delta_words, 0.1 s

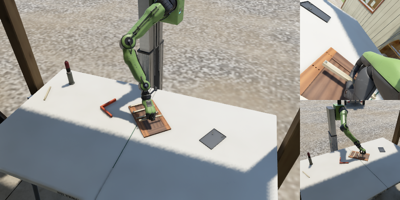R -7 1153 1160, -8 99 -6, 37 -3 -93, 1, tips 18 35 106, 19 56 108, 7 44 64, -10 42 57. Base. Camera 1197, -1 65 76, 100 1 0

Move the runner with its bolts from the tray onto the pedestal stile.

R right 1 down 14 near 1 tipright 4 close 1t501503499i501495497r500499501 B500500500
